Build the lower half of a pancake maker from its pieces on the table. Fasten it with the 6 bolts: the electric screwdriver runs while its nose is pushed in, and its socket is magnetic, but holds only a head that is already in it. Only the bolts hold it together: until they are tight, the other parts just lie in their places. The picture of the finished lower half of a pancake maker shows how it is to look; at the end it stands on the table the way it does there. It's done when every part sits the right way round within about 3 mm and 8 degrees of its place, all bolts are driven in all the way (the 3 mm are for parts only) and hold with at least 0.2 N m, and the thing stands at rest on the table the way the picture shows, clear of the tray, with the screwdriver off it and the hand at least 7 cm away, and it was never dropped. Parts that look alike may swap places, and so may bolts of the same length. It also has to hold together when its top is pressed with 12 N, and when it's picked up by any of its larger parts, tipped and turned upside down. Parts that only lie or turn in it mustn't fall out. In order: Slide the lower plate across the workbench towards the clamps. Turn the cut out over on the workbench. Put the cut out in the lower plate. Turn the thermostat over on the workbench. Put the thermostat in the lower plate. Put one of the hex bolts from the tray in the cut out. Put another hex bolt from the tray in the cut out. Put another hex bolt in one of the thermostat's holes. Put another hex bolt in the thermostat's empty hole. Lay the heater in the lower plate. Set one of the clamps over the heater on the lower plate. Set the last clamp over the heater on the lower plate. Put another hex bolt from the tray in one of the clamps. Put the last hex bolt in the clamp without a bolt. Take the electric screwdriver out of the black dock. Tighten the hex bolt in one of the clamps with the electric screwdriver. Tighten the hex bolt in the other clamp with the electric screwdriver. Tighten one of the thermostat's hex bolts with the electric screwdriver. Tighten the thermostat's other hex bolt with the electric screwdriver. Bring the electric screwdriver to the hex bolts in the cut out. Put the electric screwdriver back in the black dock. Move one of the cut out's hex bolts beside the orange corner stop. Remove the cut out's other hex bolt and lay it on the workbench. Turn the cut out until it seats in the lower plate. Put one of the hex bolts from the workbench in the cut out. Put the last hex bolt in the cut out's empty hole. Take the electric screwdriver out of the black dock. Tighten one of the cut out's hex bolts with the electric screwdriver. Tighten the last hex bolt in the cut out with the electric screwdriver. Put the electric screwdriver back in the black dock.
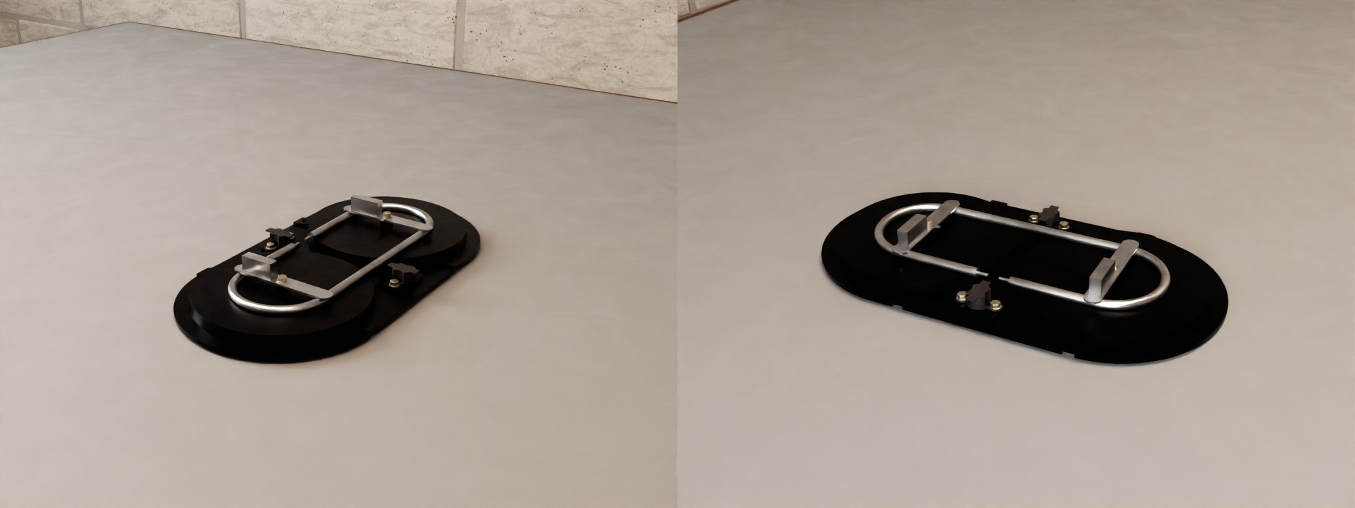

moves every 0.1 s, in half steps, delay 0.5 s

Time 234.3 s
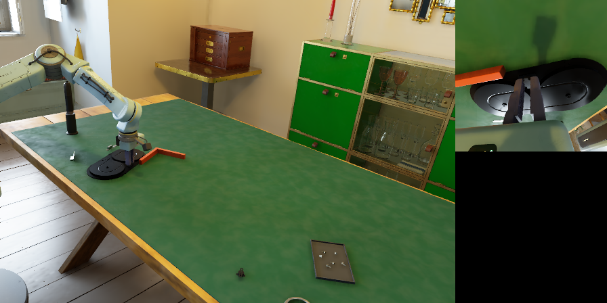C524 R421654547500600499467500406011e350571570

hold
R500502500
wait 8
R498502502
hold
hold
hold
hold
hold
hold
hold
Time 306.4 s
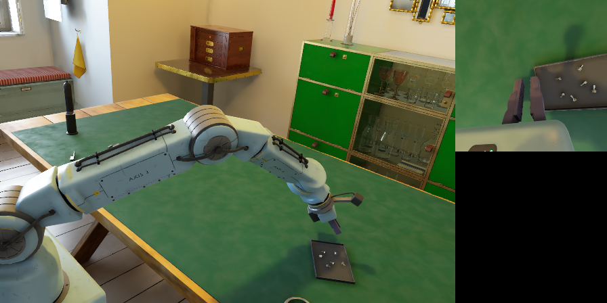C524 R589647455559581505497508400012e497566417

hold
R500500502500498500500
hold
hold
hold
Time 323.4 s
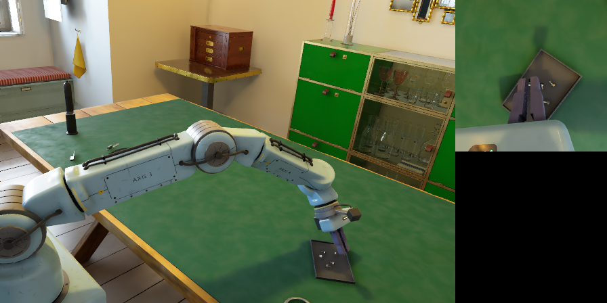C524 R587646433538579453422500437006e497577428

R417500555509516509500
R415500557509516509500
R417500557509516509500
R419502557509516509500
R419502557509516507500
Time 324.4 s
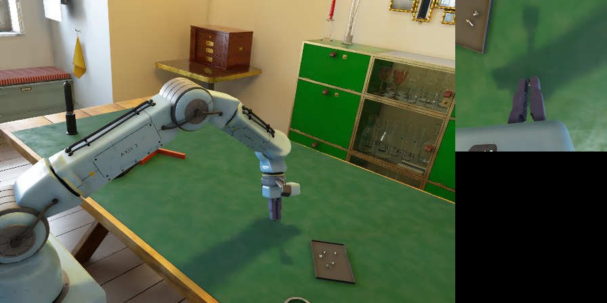C524 R542645464509593464408494462006e480556440

R419498555511516507500
R419500557511514507500
R419502557511514505500e479490510
R417502557511514505500
R417500557511514505500
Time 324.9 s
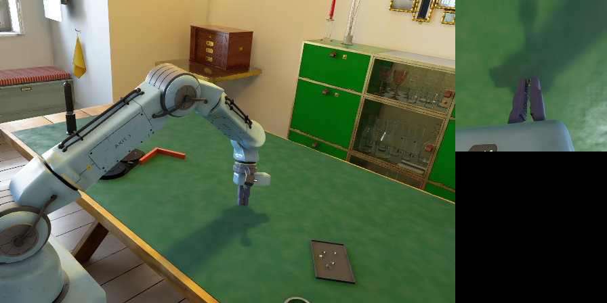C524 R518645479498596473404491475006e472550444

R417500557511514505500
R419500555511514505500
R419500557511514505500
R417500557512514503500
R421500556512514503500
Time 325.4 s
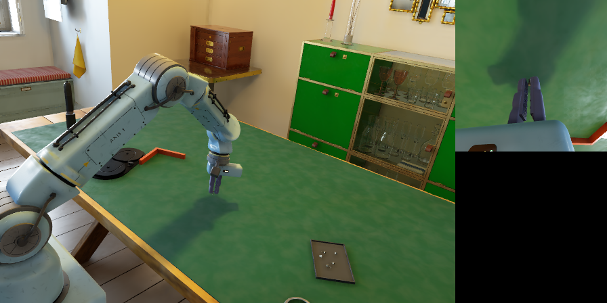C524 R498645493490598483402488486006e467548446

R419498555512514503500
R419500555512514503500
R417498557514514504500
R419498557514514502500
R419500557512514501500
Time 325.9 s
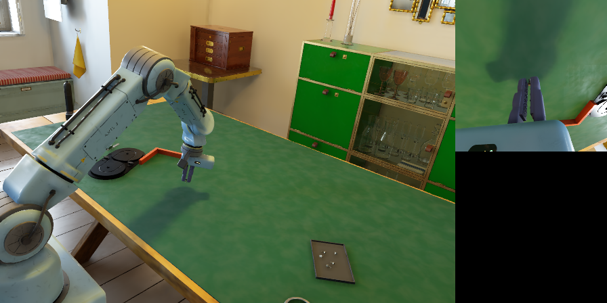C524 R475645509484599495401484498006e458545451

R419500555512514501500
R419500557512514501500
R417498555512514501500
R422502552512512501500
R430506546512512499500
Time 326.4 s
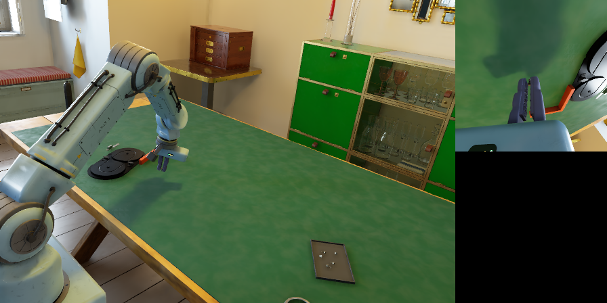C524 R452645524482598509402481510006e449544457

R445518538510510499500
R467530522
R485532510502502500500
R494526503
R498516500
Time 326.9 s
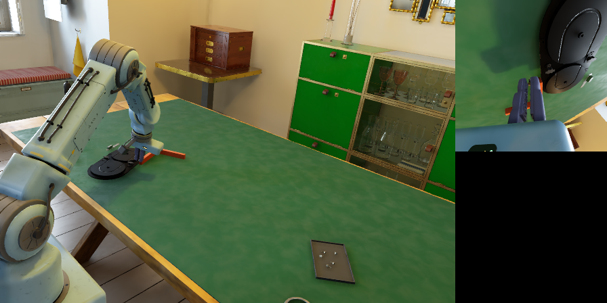C524 R428645541483596523405478521006e433546466

hold
R500500500
hold
hold
hold
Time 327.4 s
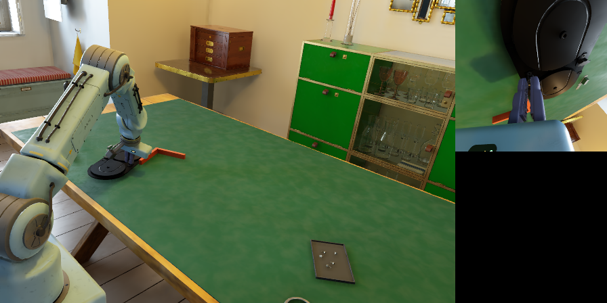C524 R421652545484595527406478524006e430550470

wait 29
R500502500
R500504502
R500506502
R498506500
R498504500
R500504500
R500504500
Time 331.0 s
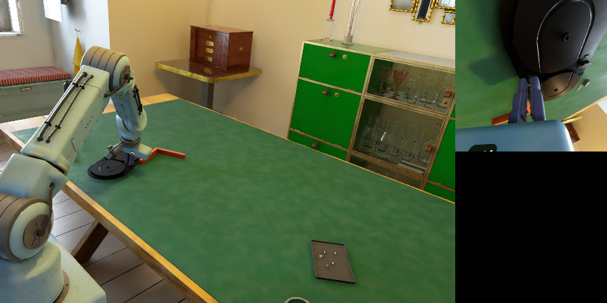C524 R421653545484595527406478524006e430551470

R500504500
R498504500
hold
hold
hold
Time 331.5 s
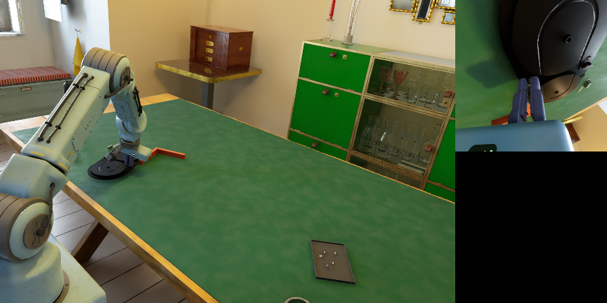C524 R421654545484595527406478524006e430551470

hold
hold
hold
hold
hold
R498502500
hold
hold
hold
hold
R498502500
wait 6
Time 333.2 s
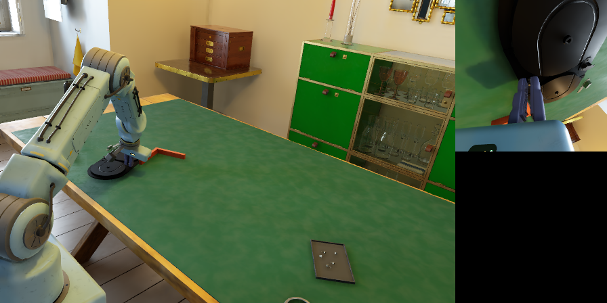C524 R421654545484595527405478524006e429551471

hold
R498502500
hold
hold
R500502500
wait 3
R500500500500500500514
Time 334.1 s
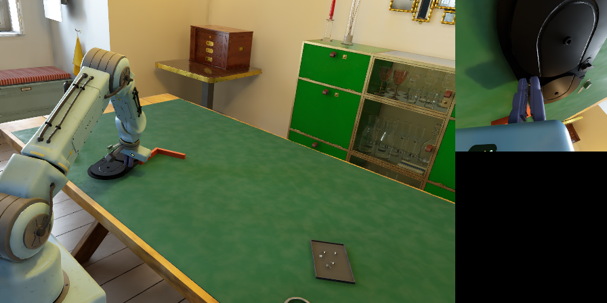C524 R420655545485595527405478524006e429551471

R500500500500500500504
hold
hold
hold
hold
hold
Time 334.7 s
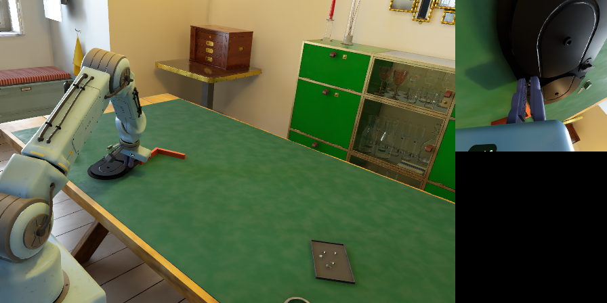C524 R420655545484595527406478524022e429552471

hold
hold
hold
hold
hold
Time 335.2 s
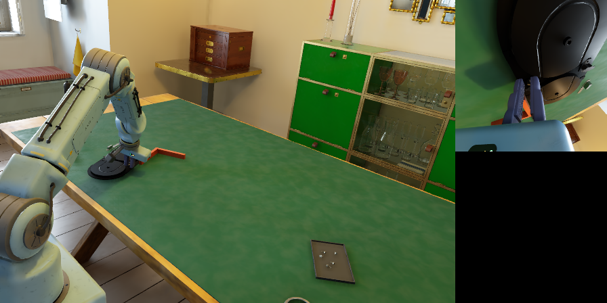C524 R420655545484595527406478524010e429552471

hold
hold
hold
R498498500
R498492500
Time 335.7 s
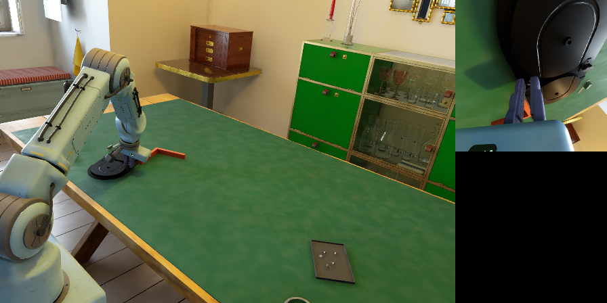C524 R420655545484595527406478524010e429552471

R498484500
R500476500
R500468500
R502464500
R502470500
R500482502
R500492502
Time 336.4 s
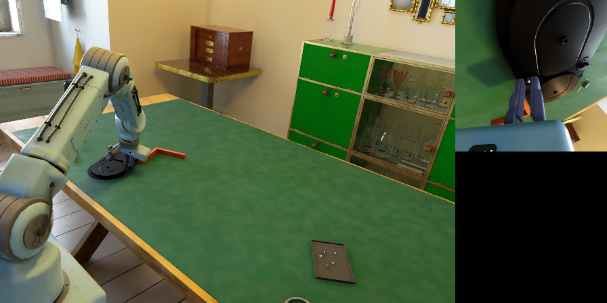C524 R420652545484595527406478524010e429550470

R500496500
hold
hold
hold
hold
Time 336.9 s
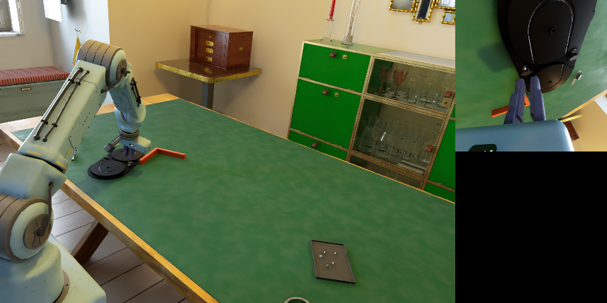C524 R420645545484595527406478524010e428546467

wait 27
R500500500500500500504
R504500498500502500500
R509500495500504500500
R519500488498510500497
R531500479496516502500
R544500471494522501500
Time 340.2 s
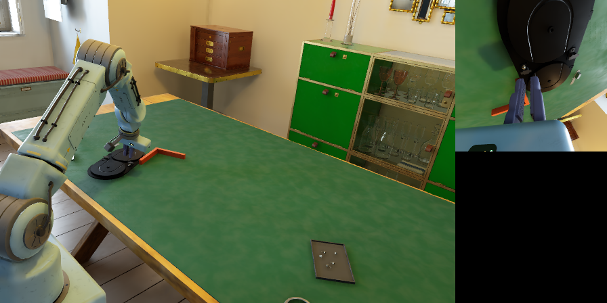C524 R420645545484595527406478524014e428546467

R554500464492528501500
R563498459490532503500
R567500457490532503500
R572500454490534503500
R570498454489534505500
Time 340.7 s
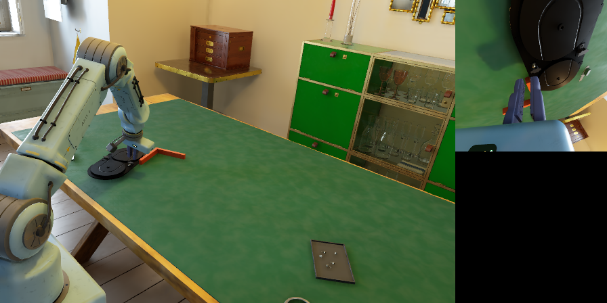C524 R427645541487596526409478536012e430544465

R572500454489536505500
R572502454491536505500
R570500454491534505500
R572498454491536507500
R571500456491536507500
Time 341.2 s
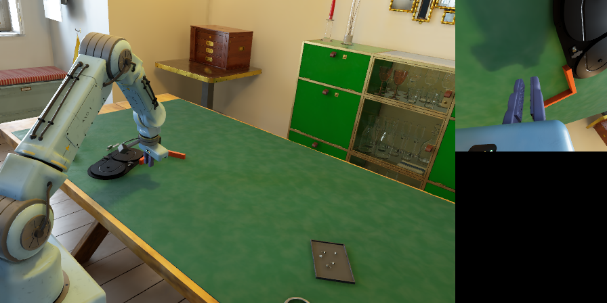C524 R444644530492597521424480561012e433541461

R570500454493534507500
R572500454493534509500
R572498454493534509500
R571500456495534509500
R570500454495534509500
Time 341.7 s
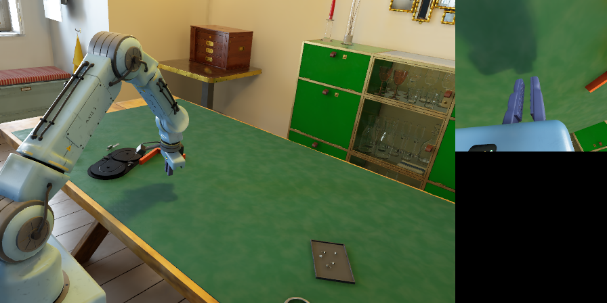C524 R463644518492598515451483585012e440539456

R572502454495534509500
R573500456497536510500
R576500454497536510500
R574500452497534510500
R572498452499534510500
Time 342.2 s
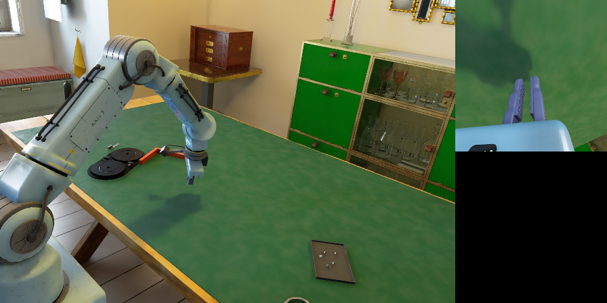C524 R483644505488598513483485597012e450539452

R572498452499534510500
R572500452501534510500
R571500456501534510500
R574500454501536510500
R572502454503536510500
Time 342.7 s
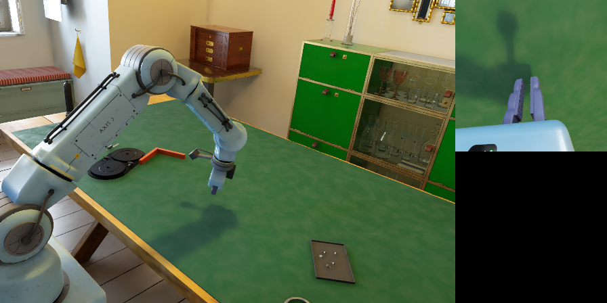C524 R506644491483597515521489597012e463543445

R572500452505534511500
R572500452505534511500
R572500452505536511500
R572500454505536509500
R572500452505534509500
